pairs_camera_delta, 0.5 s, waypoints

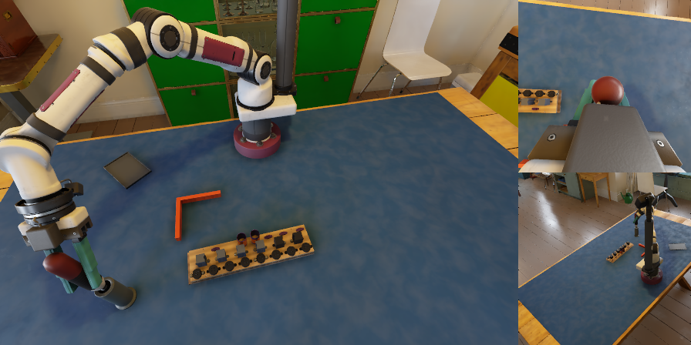R -316 198 432, 12 94 32, -98 16 -9, 30. Camera 614, -3 -64 -77

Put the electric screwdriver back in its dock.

position x=+0 y=+4 z=+6 rotation rx=+0.2 ry=+0.3 rz=-0.3 grip=-30
